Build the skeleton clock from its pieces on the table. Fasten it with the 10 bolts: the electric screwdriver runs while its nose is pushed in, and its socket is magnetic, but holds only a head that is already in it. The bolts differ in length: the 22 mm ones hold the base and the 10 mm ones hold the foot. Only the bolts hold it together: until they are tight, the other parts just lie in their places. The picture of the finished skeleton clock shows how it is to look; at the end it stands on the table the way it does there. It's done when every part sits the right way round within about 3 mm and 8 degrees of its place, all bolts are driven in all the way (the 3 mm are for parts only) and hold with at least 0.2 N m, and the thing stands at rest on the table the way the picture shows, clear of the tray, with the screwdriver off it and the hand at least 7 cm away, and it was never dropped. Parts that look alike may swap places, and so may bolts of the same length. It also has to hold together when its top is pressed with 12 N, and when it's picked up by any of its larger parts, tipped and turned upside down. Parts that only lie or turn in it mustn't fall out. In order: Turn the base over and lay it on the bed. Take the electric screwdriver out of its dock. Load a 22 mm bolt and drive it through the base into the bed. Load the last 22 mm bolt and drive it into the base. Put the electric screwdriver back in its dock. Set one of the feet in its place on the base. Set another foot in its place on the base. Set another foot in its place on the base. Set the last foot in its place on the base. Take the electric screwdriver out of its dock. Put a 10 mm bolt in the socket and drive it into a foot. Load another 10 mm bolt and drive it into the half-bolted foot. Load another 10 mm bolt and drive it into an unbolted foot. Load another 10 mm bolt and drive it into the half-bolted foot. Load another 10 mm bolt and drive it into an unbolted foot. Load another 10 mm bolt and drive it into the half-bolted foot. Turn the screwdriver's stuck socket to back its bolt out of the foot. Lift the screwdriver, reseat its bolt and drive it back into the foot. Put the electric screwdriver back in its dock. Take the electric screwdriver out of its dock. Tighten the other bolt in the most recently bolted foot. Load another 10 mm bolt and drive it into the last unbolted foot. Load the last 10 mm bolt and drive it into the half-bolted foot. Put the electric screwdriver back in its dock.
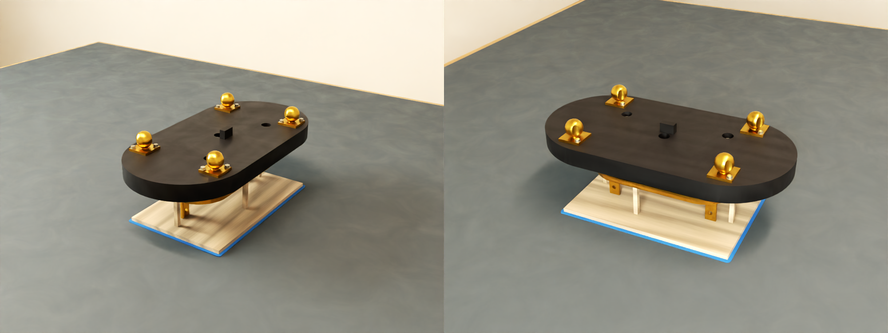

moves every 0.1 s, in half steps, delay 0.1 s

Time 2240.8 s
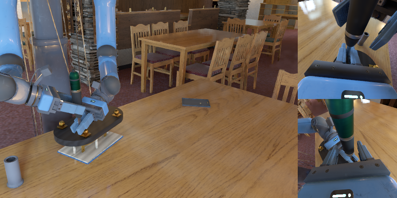C523 R448587452580541543545505411059e373570501 L444607446460539417409496542014e454573573

hold
hold
hold
hold
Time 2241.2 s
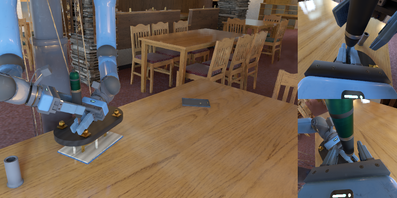C523 R448587452580541543545505411059e373570501 L444607446460539417409496542014e454573573

hold
hold
hold
hold
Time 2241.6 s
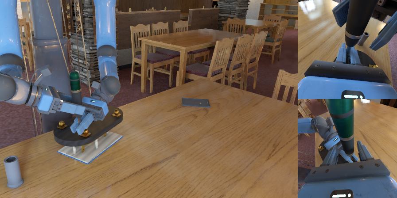C523 R448587452580541543545505411059e373570501 L444607446460539417409496542014e454573572

hold
hold
hold
hold
